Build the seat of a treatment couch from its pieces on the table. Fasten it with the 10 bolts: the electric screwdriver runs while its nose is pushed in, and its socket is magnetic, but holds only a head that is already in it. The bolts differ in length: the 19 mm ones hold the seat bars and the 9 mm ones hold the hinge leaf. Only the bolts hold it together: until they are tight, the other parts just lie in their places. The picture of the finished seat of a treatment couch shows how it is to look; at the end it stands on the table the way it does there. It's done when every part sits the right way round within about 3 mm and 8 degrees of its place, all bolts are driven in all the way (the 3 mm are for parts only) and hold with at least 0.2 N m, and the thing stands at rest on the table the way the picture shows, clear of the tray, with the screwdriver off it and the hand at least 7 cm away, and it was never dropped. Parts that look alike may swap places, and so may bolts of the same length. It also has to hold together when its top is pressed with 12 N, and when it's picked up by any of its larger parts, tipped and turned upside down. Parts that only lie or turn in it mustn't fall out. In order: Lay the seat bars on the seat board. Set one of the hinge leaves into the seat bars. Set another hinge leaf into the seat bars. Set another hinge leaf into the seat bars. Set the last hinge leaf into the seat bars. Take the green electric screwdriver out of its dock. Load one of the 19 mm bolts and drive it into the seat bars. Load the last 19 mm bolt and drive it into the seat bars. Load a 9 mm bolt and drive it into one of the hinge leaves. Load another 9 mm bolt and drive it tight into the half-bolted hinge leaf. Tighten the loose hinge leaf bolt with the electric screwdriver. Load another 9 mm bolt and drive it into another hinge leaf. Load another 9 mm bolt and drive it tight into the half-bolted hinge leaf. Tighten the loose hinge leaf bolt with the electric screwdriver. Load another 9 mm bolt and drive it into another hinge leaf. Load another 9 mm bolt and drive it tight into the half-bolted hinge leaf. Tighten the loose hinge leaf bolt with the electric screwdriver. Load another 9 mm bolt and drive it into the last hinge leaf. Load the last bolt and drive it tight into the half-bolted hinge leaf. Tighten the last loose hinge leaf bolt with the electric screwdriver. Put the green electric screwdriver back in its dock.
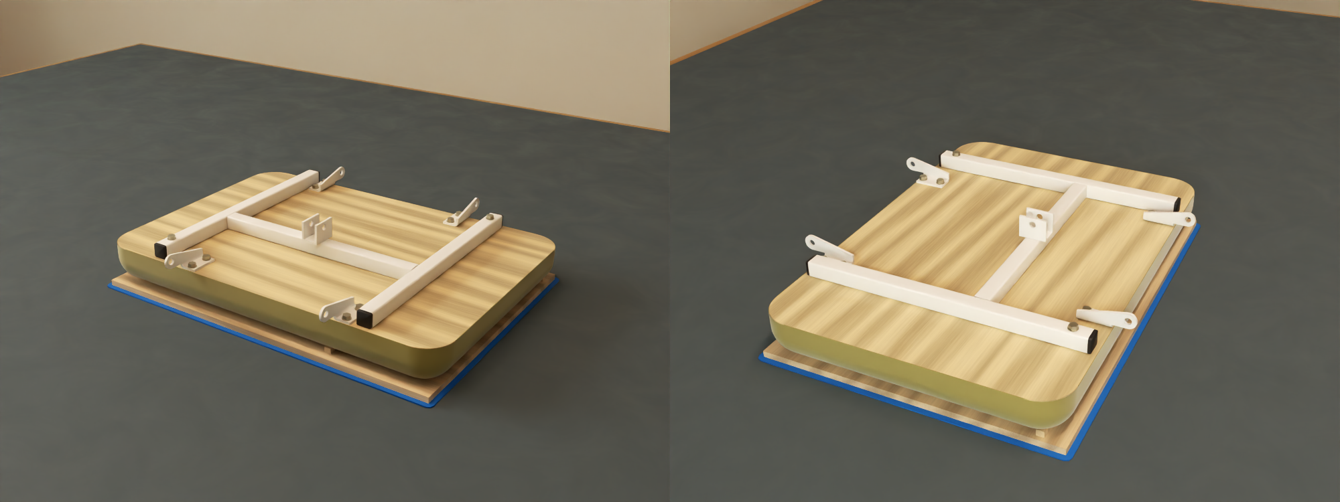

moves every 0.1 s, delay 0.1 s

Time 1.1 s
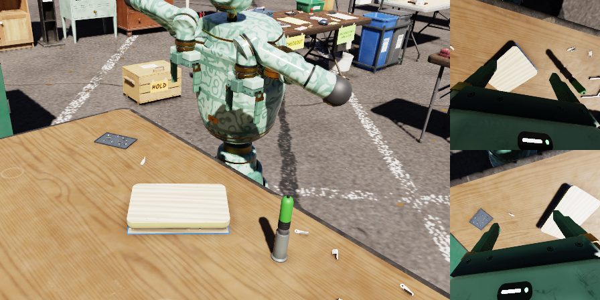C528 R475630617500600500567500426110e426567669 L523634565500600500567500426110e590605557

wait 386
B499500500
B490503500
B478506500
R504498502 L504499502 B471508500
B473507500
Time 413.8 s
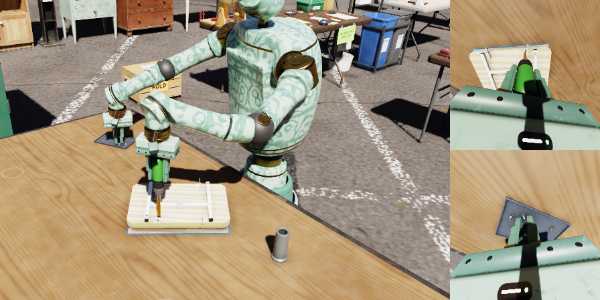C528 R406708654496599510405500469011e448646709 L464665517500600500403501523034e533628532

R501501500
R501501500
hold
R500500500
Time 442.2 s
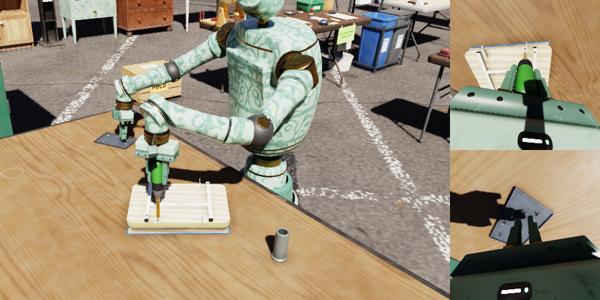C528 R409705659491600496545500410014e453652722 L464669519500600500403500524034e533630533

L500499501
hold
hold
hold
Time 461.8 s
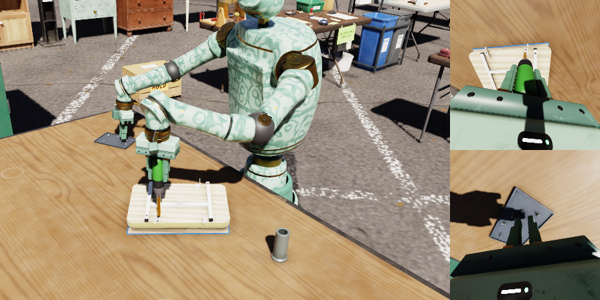C528 R409705659491600496545500410014e453652722 L464665517500600500403500524034e533628532

R501504502
R501505502499501501500
R501505502
R501505501
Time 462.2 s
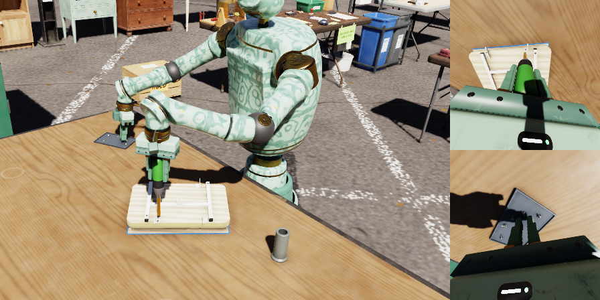C528 R409707659490599495544500410011e454652722 L464665517500600500403500524034e533628532

R500504500
R500503500
hold
R501501501
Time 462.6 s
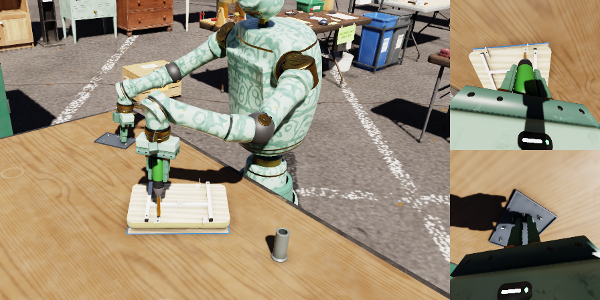C528 R409708659490599495544500410011e454653722 L464665517500600500403500524034e533628532

hold
hold
R500500500
R501501500
hold
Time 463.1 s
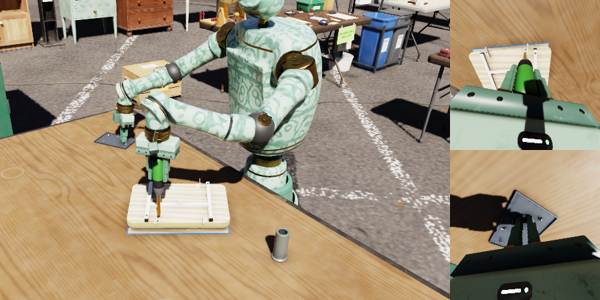C528 R409709660490599495544500410011e455653722 L464665517500600500403500524034e533628532

R501501500
hold
R500499500
hold
hold
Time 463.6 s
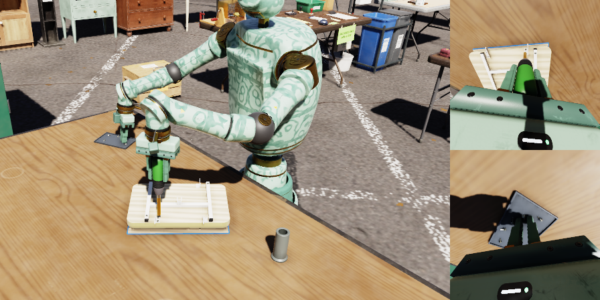C528 R410709659490599495544500410011e455653722 L464665517500600500403500524034e533628532

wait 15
R501500501500500500497
hold
R501499500500500500497
hold
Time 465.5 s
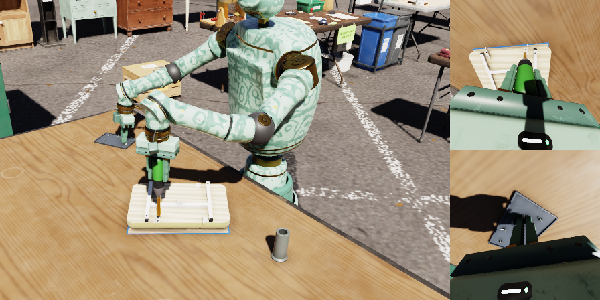C528 R410709659490599495544500410005e455653722 L464665517500600500403500524034e533628532

R500499500
hold
hold
R501500500500500500509
hold
